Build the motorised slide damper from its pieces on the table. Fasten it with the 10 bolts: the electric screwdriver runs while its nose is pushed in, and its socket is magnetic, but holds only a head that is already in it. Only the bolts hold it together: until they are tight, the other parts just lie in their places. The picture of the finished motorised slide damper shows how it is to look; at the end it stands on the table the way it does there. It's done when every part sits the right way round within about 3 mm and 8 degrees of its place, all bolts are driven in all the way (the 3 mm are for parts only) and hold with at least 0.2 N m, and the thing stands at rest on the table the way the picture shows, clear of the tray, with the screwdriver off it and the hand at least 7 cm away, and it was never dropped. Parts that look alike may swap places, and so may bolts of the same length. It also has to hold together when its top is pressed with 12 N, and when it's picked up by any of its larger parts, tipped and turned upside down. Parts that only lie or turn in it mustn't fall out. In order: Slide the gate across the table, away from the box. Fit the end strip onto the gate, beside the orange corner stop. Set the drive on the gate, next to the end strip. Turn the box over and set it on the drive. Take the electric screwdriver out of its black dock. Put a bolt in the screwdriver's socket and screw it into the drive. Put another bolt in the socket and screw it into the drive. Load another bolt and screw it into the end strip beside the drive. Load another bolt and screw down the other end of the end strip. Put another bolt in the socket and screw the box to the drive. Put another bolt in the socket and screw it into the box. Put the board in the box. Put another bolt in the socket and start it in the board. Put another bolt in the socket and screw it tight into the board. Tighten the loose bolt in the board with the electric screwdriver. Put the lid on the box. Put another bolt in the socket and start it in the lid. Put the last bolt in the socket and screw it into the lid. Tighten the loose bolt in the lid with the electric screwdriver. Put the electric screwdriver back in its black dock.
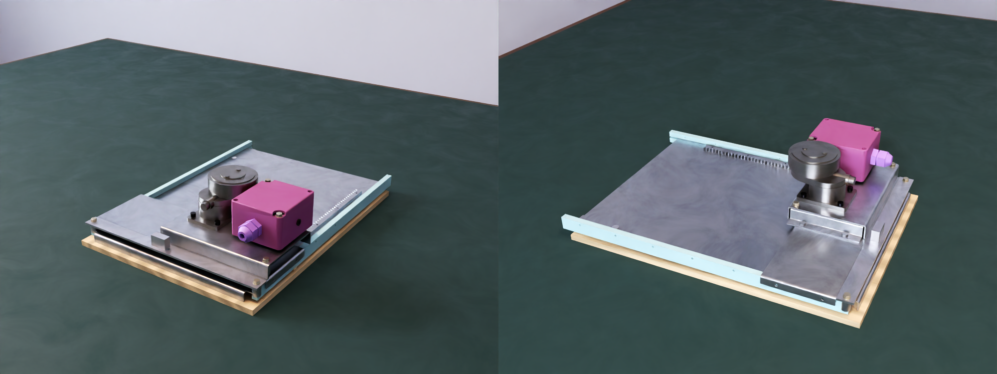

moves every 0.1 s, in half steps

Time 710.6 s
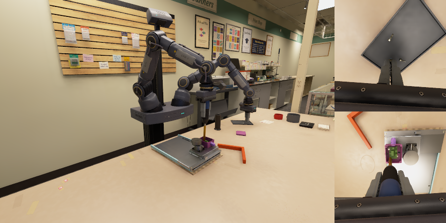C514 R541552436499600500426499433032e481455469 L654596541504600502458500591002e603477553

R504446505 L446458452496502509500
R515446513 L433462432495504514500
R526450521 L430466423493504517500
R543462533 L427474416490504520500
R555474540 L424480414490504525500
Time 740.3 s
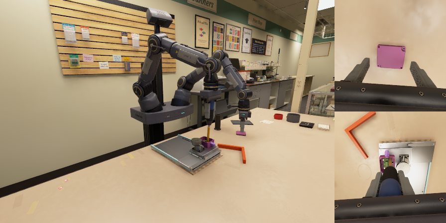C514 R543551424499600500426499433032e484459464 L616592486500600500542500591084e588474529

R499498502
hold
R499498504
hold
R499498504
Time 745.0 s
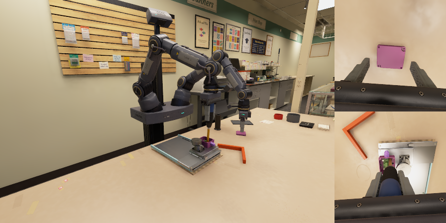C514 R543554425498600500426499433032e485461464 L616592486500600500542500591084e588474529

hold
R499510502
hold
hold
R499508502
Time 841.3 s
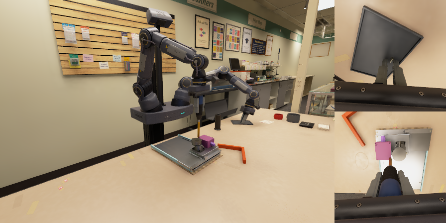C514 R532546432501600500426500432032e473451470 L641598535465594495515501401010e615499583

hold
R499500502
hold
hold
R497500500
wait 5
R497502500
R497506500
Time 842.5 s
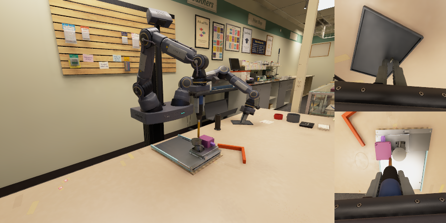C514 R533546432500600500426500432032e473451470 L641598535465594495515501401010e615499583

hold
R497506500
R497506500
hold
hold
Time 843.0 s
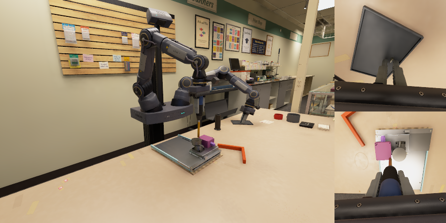C514 R533546432500600500426500432032e473451470 L641598535465594495515501401010e615499583

hold
hold
R496506502
hold
hold
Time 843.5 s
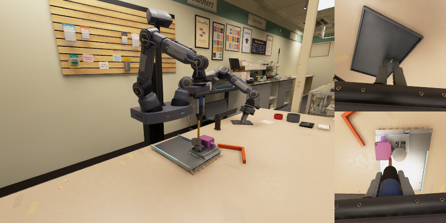C514 R533547433500600499426500432032e473451470 L641598535465594495515501401010e615499583

hold
hold
hold
hold
hold
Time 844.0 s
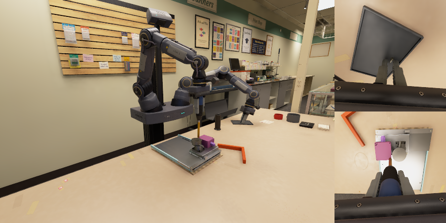C514 R533547432500600500426500432032e473451470 L641598535465594495515501401010e615499583

hold
hold
hold
hold
hold
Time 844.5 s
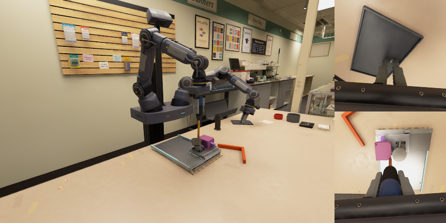C514 R533547432500600500426500432032e473451470 L641598535465594495515501401010e615499583

hold
hold
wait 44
L497498500500500500497
L497498500500500500504
hold
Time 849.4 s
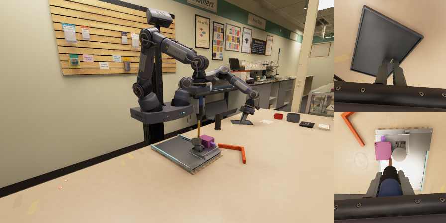C514 R533547432501600500426500432032e473451470 L641598535465593495515501401010e615499583

hold
hold
L500498500500500493500
L503500500503500482500
L503500500505500476500
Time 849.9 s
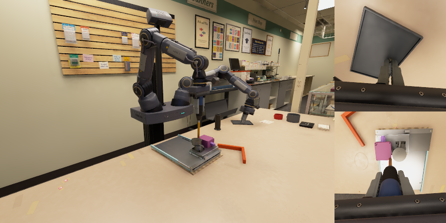C514 R533547433500600499426500432032e473451470 L642598535470595496515501401004e614496583

L503500500504500473500
L502500501504500473500
L502500501504500473500
L501500498502500480500
L498498499501500488500
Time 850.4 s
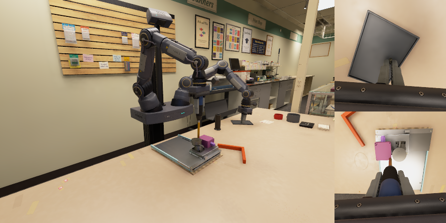C514 R533547432501600500426500432032e473451470 L643599535492600499515501401004e611488582

L497498500
L500498500500500500495
hold
L497498500
hold
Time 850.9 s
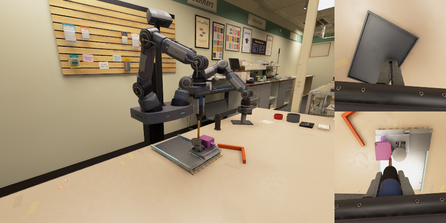C514 R533547432500600500426500432032e473451470 L643599535493600500515501401003e611487581

hold
hold
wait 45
R496500502 L497494500
R496492502 L497480498501498498500
R498484503 L491466491501490498500
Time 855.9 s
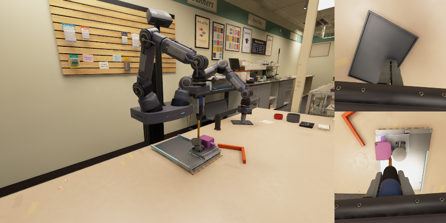C514 R533546433501600500426500432032e473451470 L643598535493600500516501401002e611486581

R501474506 L479462478503466495500
R510466510 L470464466506442492500
R522470518 L462466453507426490500e480458449
R536476526 L458468448508420489500
R546478535 L454472447511418488500
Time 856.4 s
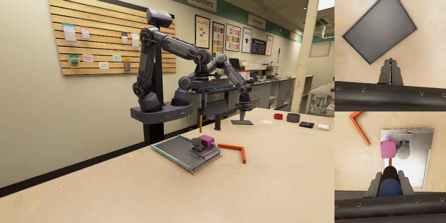C514 R537540436500600500426500432032e474450472 L635589526500600504562503422002e605475571

R551480539 L453478449514420490500
R553484540 L453482452517422493500
R555488537 L455486456520424492500
R555494537 L455492456525428493500
R555496537 L455496456527430497500
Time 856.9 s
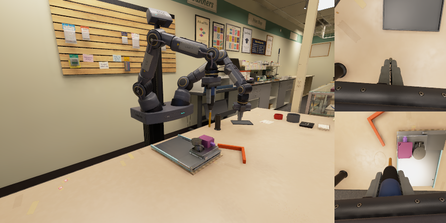C514 R552537446500600500426500432032e483452475 L624585513500598521598504480002e599472551

R555498540 L453498456527430500500
R557498541 L450498460526432501500e497540436
R557498541 L451498462525436506500
R557496541 L452496463525440510500
R557496541 L455494463525442513500
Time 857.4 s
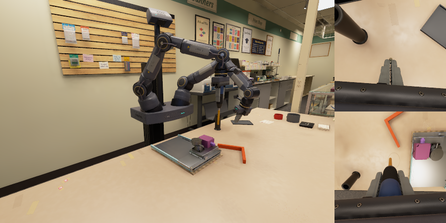C514 R567537456500600500426500433032e495456479 L612584502479590539592504539002e598482534

R553496540 L458492463526444516500
R546496535 L460494464523446519500
R541496532 L460496464520446520500
R535498527 L458496463519448521500
R529498521 L459494461517450522500
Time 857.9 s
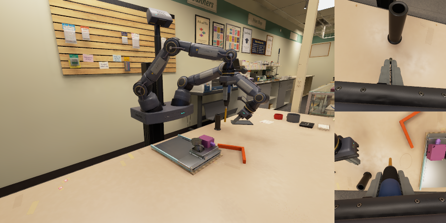C514 R580537465500600500426500432032e505461483 L601583492446575538561504579002e599496526

R521498515 L460494459514452525500
R513498512 L462494463511454525500
L464496464507454527500
L466496461505456528500
L469496461503458530500
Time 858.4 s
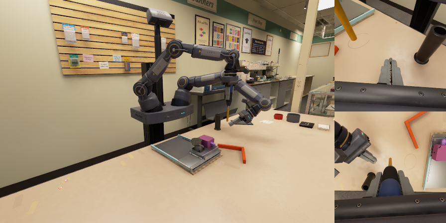C514 R584537467501600500426500432032e508463484 L592582481418555515522505597002e603507528

L471496462503456530500
L472494463502456528500
L471494462502456528500
L472494463502460528500
L476494468501464526500
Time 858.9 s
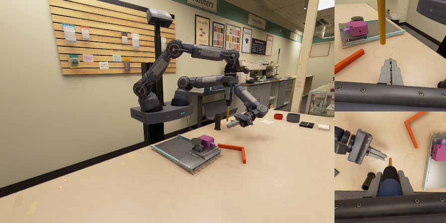C514 R584537467501600500426500432032e508463484 L585581471407532483483503598002e608513534

L482494477502472518500
L489494485502482511500
L495496494501492506500
hold
L497498500
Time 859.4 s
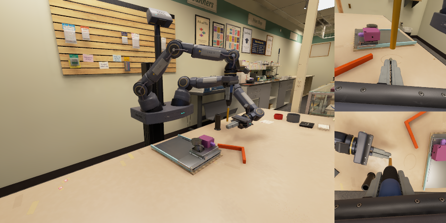C514 R584537467501600500426500433032e508463484 L583580467407523470469499595002e610515538

L497498500498500499500
hold
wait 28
R497498500
R499510502
R502522501
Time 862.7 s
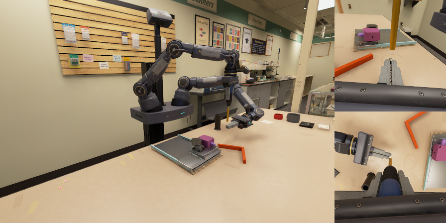C514 R584538467501600500426500432032e508464484 L583580467408523470469500595002e610515538

R500522500
R498514499
R496510499
R497506500
R497504500
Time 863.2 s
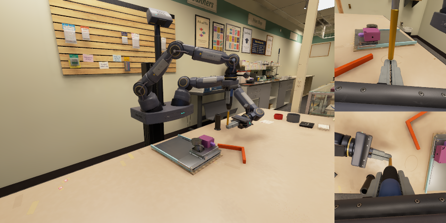C514 R584543467501600500426500432032e509465484 L583580467408523470469500595002e610515538

R496504502
R496506502
R496508502
R497508500
R497510500
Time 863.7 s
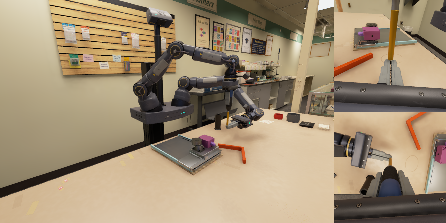C514 R584544467501600500426500432032e509465484 L583581468408524470469500595002e610515538

hold
hold
hold
hold
hold
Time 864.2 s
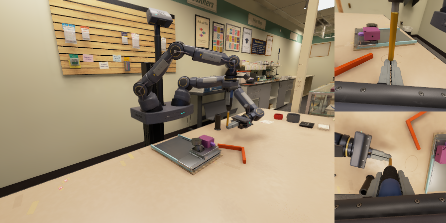C514 R584545467500600500426500432032e510466484 L583581467408524470469500595001e610515537

hold
hold
hold
L497494500499498502515
L497496500500498500511
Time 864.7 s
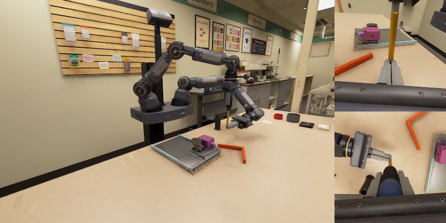C514 R584545467500600500426500432032e509466484 L583581467408523469468500595002e610515538

R499502502 L497496500500500500500
R499500502
R499498502
R497494500
R497492500
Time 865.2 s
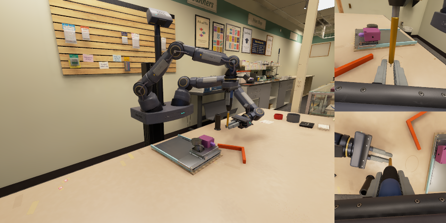C514 R584545467500600500426500432032e509465484 L583580467408523469468500595013e610514538

R497494500
hold
hold
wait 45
R497494500
R497488500
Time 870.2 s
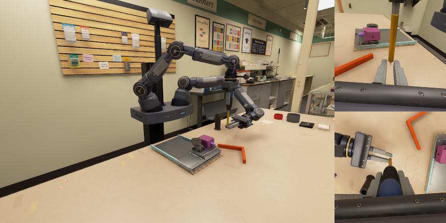C514 R584544467501600500426500432032e509465484 L583581467408523469468500595013e610515538

R497480498 L498498503
R489476492 L506494516502502494500
R481478482 L517490532504504488500
R470482469 L533486553505508479500
R461486458 L548484571507510470500
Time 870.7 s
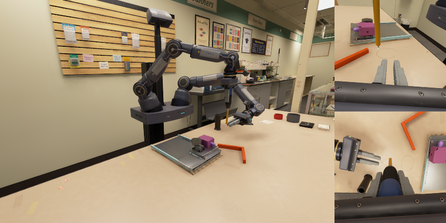C514 R580540462501600500426500432032e506463482 L589579476410534474472500596013e610508541

R456488449 L555480578508512464500
R454488445 L558476581510514463500
R452492443 L563472584510514463500
R453496449 L563470587508514461527e486430537
R452496451 L560470587508514461500
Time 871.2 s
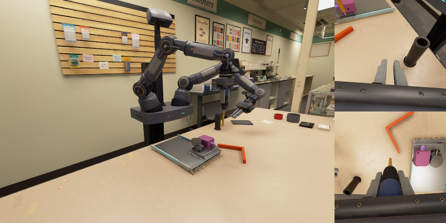C514 R569539448501600500426500432032e498460476 L605572497424564487483501599013e608488550

R450494450 L559470589506516460500
R450492450 L556470590505516462500
R450492450 L558468591503514461500
R453494452 L561468590503514461500
R458496455 L563468587503514461500
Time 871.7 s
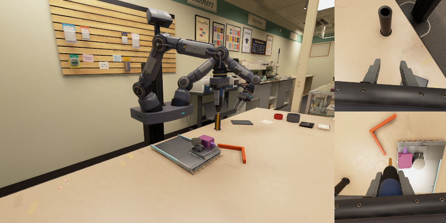C514 R557538435501600500426500432032e490458471 L621565521450587497497501600040e600470561

R465496463 L566466584502514462500
R470496469 L568464583501514461500
R478498482 L565464581499514460500
R487504493 L560466577498512462500
L554468573498512464500
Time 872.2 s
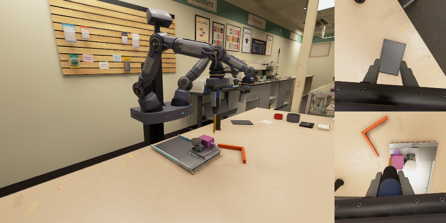C514 R552538430501600500426500432032e486458468 L639556542483599501509501600040e590458572

R497500500 L550472568499512467500
L538478554499508474500
L525484540498506482500
L512490518
L503494507
